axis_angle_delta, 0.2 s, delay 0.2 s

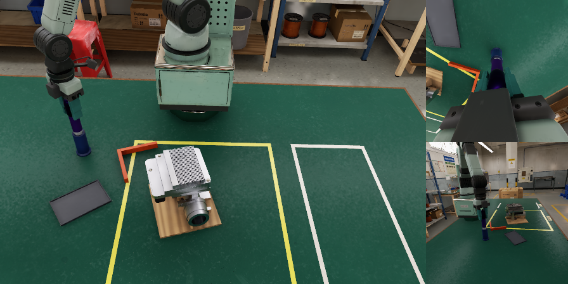R 256 -357 171, 0 0 -100, -63 -77 1, 35. Camera 1090 14 869, -72 4 -70, 1 100 5

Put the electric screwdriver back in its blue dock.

position: 0.0 0.0 -0.3; gripper: 5.2
